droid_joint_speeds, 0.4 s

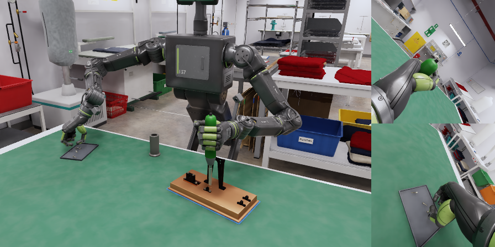R joints 52 63 -74 107 30 -73 89, 482 -356 26, 0 0 -100, 83 -56 0, 3, tips 17 34 106, 18 60 108, 7 44 75, -10 41 66, -21 39 59. L joints 10 42 -17 109 -18 -10 147, 564 222 241, 59 -81 6, -80 -59 -13, 0, tips 35 -63 103, 20 -36 70, 5 -34 70, -9 -31 65, -21 -30 63. Torso joints 390. Base. Camera 1270 567 562, -83 -42 -36, -46 89 1

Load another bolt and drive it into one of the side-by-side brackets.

[-0.01, -0.04, 0.00, -0.02, -0.02, -0.01, 0.02, 0.96, 0.000, 0.000, 0.000, 0.000, 0.000, 0.000, 0.000, 0.000, 0.000, 0.000, 0.000, 0.000, 0.000, 0.000, 0.000, 0.00, 0.00, 0.00, 0.00, 0.00, 0.00, 0.00, 1.00, 0.000, 0.000, 0.000, 0.000, 0.000, 0.000, 0.002, 0.000, 0.000, -0.001, -0.001, 0.003, -0.002, 0.002, 0.000, 0.000, 0.000, 0.000, 0.000]
